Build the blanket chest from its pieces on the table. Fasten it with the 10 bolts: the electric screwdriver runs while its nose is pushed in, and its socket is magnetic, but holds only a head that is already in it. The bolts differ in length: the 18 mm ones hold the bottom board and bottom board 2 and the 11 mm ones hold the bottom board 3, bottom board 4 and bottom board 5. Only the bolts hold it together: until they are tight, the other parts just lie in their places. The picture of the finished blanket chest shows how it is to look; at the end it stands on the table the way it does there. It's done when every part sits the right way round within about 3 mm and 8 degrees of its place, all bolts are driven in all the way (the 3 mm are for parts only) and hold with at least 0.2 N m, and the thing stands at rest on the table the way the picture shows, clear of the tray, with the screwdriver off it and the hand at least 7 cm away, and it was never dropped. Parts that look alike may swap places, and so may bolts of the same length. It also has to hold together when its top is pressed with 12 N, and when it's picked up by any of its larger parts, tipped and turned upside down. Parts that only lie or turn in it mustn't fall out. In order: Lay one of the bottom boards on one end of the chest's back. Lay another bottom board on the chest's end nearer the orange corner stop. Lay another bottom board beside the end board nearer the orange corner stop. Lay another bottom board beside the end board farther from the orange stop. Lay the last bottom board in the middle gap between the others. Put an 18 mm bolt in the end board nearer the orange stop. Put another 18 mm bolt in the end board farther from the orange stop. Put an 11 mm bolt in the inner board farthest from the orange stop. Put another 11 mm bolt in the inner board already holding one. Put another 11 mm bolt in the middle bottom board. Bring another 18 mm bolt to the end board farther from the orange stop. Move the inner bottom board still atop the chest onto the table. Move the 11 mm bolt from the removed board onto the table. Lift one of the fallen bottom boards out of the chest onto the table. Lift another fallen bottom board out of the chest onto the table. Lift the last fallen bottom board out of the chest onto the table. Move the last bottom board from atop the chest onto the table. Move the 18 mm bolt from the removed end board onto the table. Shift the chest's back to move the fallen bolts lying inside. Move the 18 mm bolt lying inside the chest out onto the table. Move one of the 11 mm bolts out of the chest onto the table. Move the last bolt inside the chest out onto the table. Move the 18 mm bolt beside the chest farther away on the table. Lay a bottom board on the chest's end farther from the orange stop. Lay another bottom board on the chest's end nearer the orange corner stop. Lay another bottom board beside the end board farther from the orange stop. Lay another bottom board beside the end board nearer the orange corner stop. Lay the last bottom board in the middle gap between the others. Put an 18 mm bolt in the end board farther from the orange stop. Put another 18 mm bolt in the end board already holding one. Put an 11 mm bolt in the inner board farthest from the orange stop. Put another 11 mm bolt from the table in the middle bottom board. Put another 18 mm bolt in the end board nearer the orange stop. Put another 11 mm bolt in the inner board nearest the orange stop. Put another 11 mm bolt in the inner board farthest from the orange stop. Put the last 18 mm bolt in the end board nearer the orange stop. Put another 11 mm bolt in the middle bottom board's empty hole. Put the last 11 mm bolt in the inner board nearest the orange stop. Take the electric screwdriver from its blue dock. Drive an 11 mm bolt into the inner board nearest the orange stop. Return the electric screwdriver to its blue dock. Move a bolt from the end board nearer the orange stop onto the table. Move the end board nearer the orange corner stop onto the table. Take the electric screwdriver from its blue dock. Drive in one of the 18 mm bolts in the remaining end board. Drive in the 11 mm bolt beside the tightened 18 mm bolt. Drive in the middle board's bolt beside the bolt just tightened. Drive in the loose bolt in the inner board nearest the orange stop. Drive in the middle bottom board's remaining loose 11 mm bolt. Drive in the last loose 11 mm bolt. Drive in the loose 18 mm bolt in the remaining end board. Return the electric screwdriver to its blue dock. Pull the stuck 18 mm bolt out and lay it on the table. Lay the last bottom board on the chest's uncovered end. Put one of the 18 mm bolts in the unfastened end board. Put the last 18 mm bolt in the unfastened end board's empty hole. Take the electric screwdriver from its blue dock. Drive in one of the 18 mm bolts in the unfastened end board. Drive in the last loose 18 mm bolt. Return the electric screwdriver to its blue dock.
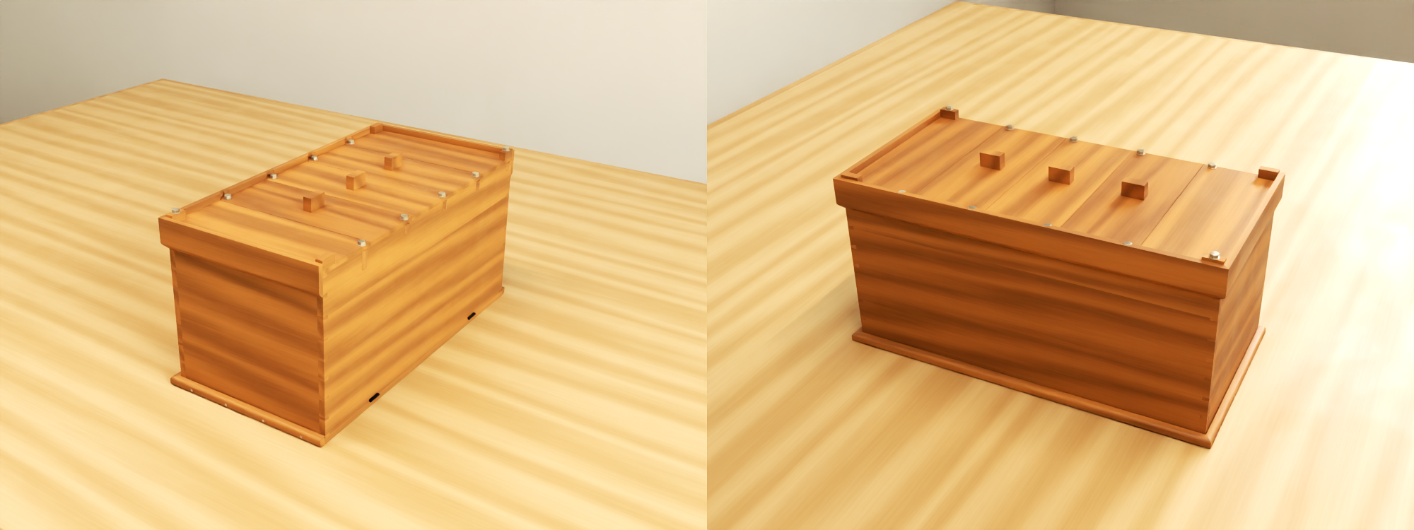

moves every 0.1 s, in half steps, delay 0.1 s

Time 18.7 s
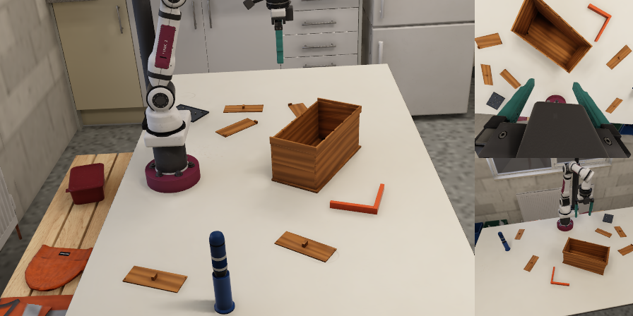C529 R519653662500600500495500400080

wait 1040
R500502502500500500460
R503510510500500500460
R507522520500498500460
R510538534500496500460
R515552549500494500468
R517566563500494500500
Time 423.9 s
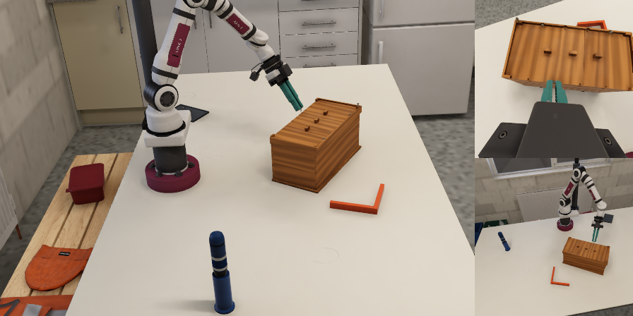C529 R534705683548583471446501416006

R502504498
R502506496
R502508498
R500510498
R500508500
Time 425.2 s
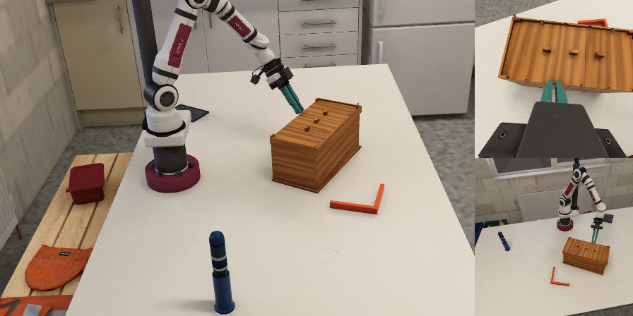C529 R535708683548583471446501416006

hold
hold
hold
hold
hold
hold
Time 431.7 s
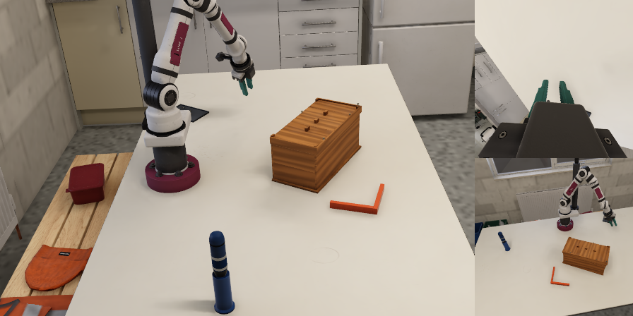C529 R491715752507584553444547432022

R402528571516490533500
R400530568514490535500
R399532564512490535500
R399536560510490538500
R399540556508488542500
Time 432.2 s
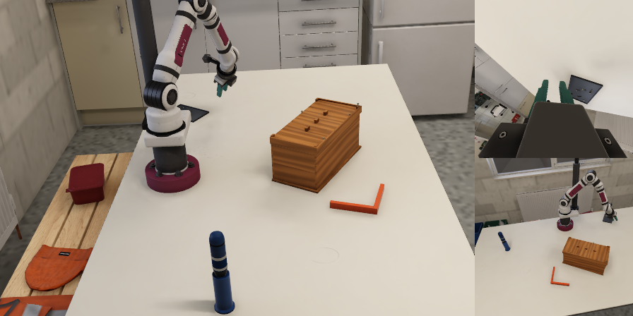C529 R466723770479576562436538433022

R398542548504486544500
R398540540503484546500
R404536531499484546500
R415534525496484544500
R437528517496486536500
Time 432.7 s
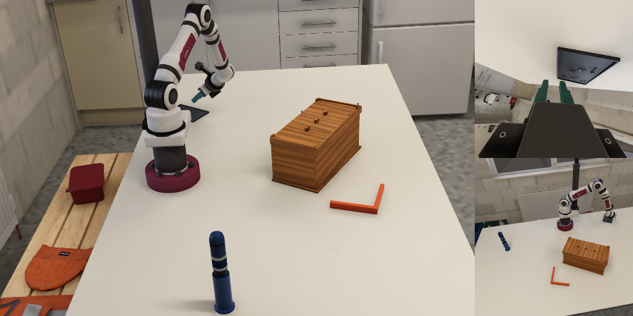C529 R440733782446560559435515426022

R460520510497490524500
R478512503499494514500
hold
hold
hold
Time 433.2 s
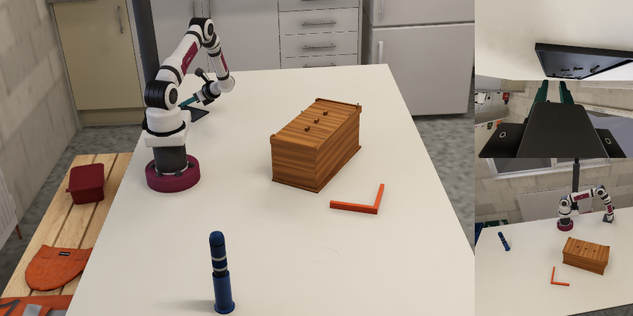C529 R431737785431550553439500421022

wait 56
R500502502500500500488
R498504502
R496506502
R494508502
R492510504500498500500
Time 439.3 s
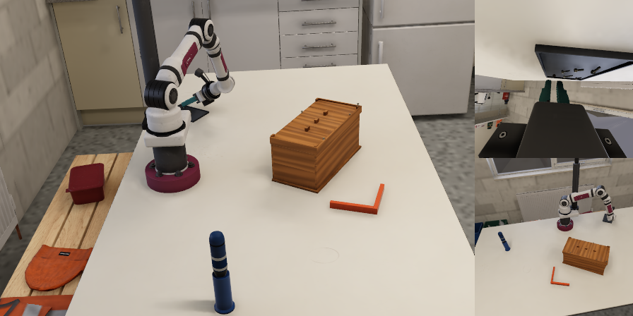C529 R430738785431550553439500421010

R492512504
R494514504
R496512502
R498510500
R498506500
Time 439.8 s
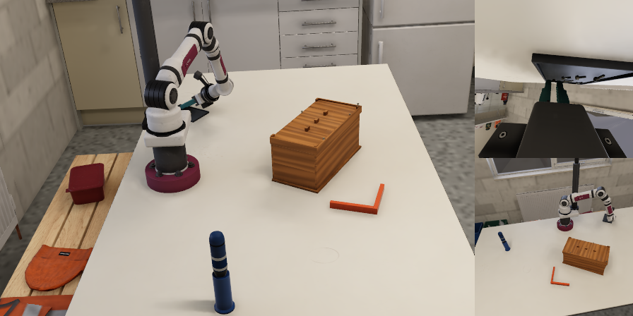C529 R429741786431550552440500420010

hold
R500504500
R500504500500500500490
hold
hold
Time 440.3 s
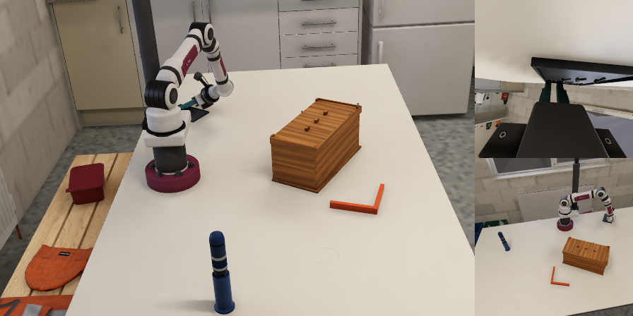C529 R429742786431549553440501420007

R500504498498500498500
hold
hold
hold
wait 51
R500498498
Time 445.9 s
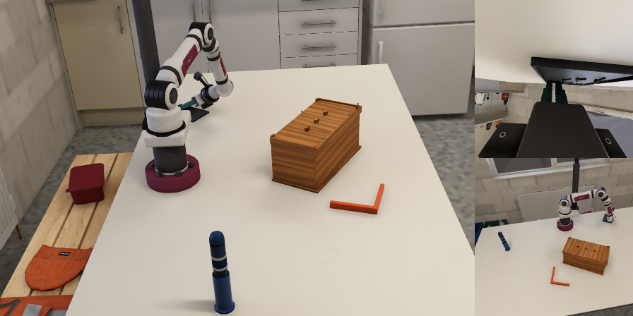C529 R429742786431549553440501420006

R502492496500500496500
R513476489501504490500
R527464481503506484500
R546456467507510476500
R564452454506512468500
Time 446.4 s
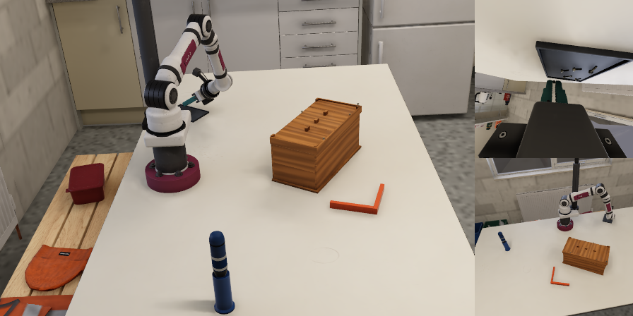C529 R432736783437554556437507422006

R575452442504512464500
R579454436502512464500
R578456430500512468500
R576458428498510470500
R578460428494508470500
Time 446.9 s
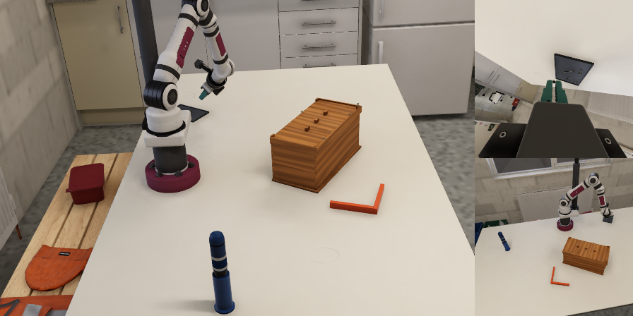C529 R452724767463567564434530431006

R578462428492508470500
R580464430492508472500
R582468429493508474500
R582470429491506476500
R580468428489506477500
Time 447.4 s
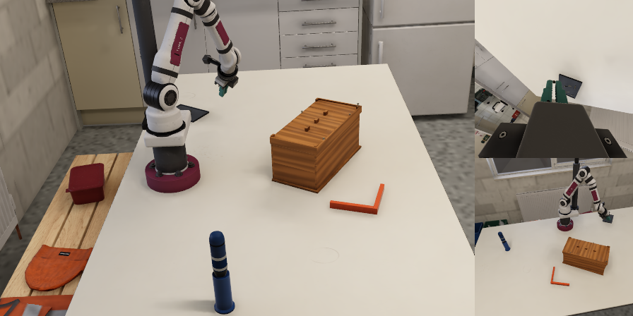C529 R472715748484576563438542433006

R580468426487506477500
R582468425487508479500
R582470425485506481500
R582474425485506481500
R584476427483506481500
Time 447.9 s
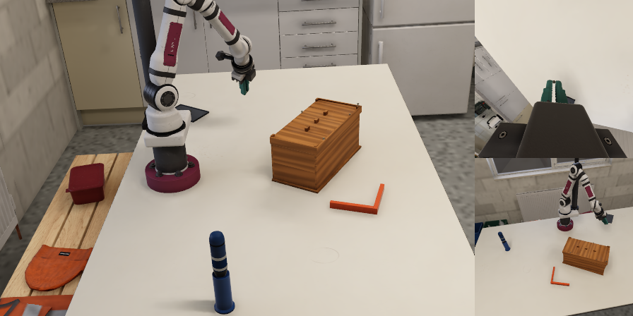C529 R493706729502584555443546432006

R588478425483506481500
R588476425481504481500
R586478423481504483500
R584480421479506485500
R582484419479506485500
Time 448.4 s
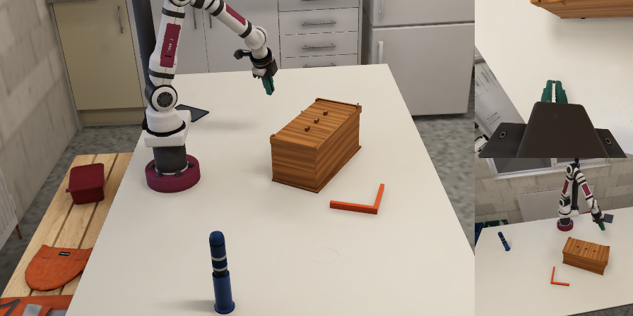C529 R515700710516589542448544427006

R580482420477506487500
R582478419475504487500
R584484419473504489500
R584492415473504489500
R584496415471506492500
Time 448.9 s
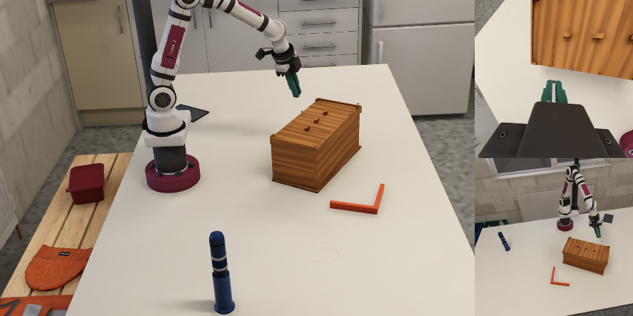C529 R538696688527594522449533420006

R582494415470506494500
R579500414468506496500
R579510412466504498500
R570522422466504500500
R557532435468504502500
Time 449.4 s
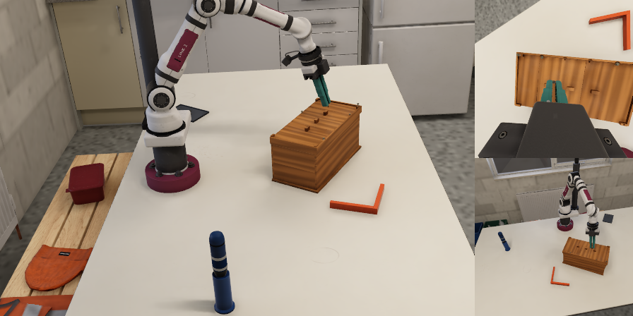C529 R556697668528596498447514416006

R540534456476504501500
R527532473484502501500
R513524487
R504514494
R500508498
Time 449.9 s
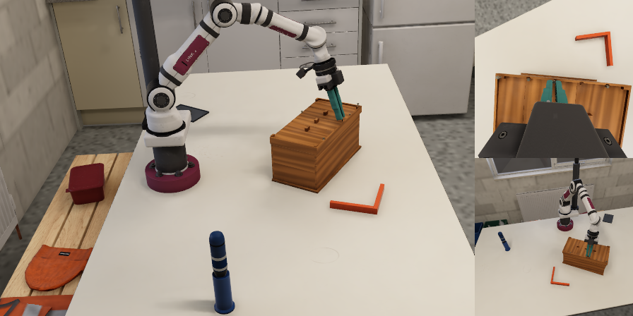C529 R563705660527595483445500416006

hold
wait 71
R498500500
hold
R498502500
R498504500
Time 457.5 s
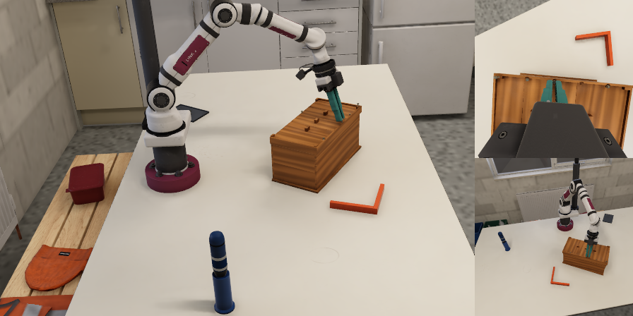C529 R563705660527595483445501416006

R498506500
R498508500
hold
R500504500
hold
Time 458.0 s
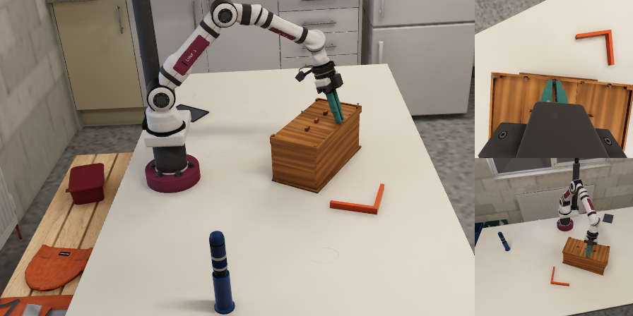C529 R562707660527595483445501416006

hold
hold
hold
hold
hold
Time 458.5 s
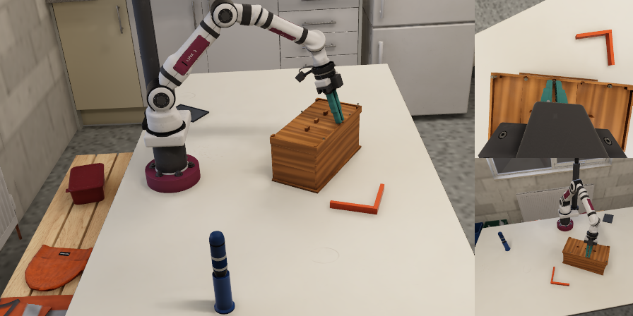C529 R563707660527595483445501416006

hold
hold
hold
hold
hold
hold
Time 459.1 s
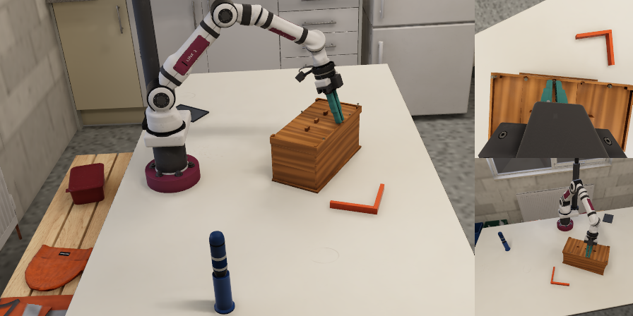C529 R563707660527595483445501416006

hold
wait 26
R500500500500500500508
hold
R500500500500500500515
R500500500500500500506
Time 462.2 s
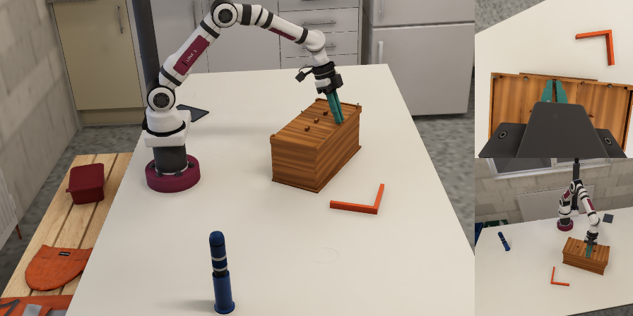C529 R563707660527595483445501416013

hold
hold
R500498500
R500490500
R496480506502502500510
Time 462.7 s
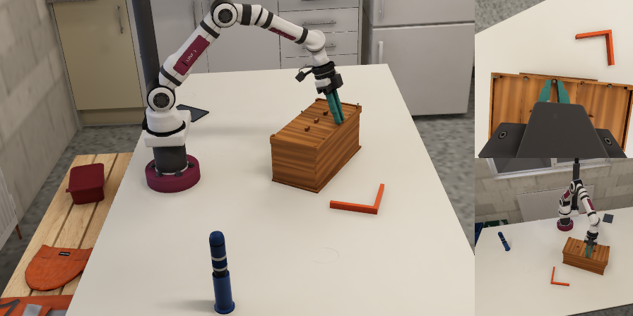C529 R563707660527595483445501416012

R489470519506506500500
R476466537510510499500
R459464560514514499500
R446470577516518499500
R439478589516520501500
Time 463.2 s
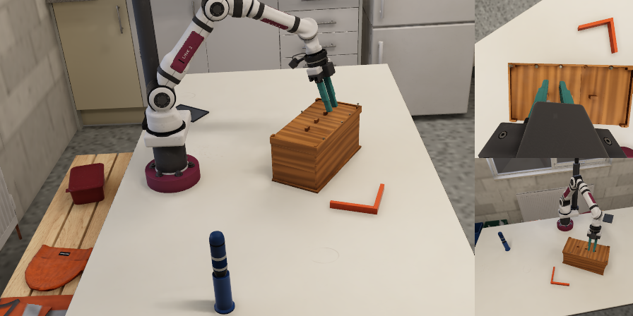C529 R556698669527596488439508421022

R437488594516518503500
R435496594516516503500
R431502594514516503500
R425506592512516505500
R425512590512514505500
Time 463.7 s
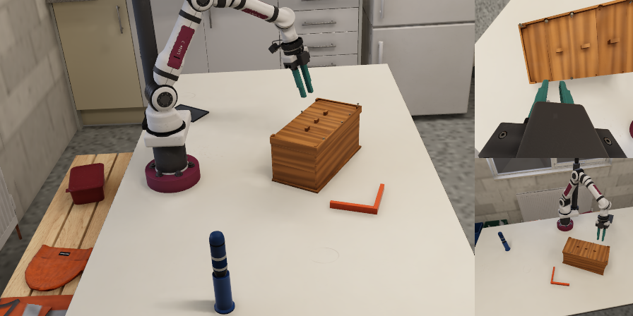C529 R539696693525597496427516433022

R429516590512514505500
R429520588510514505500
R424520582510512505500
R420520580510512507500
R416522583508512508500
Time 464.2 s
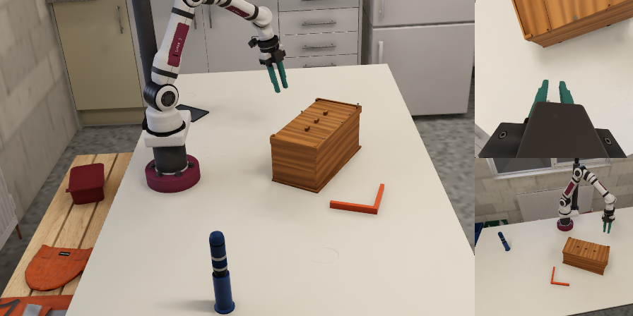C529 R520701716521598502419519444022

R414526583508512508500
R414530579508512508500
R414530575506512508500
R412530573506512508500
R410530573506512508500
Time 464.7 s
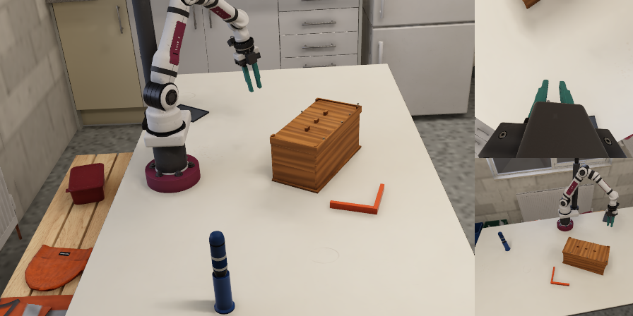C529 R498708736517599504412517455022

R410532573506514508500
R412532575506514508500
R414532573506512508500
R414532569504512508500
R411532563504514508500
